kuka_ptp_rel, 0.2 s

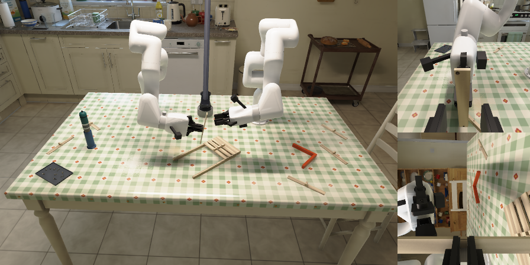R joints 56 14 -46 140 101 84 -58, 439 -30 184, 2 98 -17, 0 -17 -99, 7. L joints 3 0 2 140 85 76 -140, 439 72 233, 0 -97 -23, -100 1 -1, 36. Camera 1507 12 891, -82 -3 -57, -4 100 1

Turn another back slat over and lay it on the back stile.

R: PTP_REL {A1 5.87, A2 -8.79, A3 0.80, A4 1.20, A5 -5.16, A6 -19.92, A7 7.37}
R: GRIP(0.0)
L: PTP_REL {A1 0.51, A2 -5.47, A3 1.08, A4 -1.13, A5 -11.29, A6 -8.00, A7 10.12}
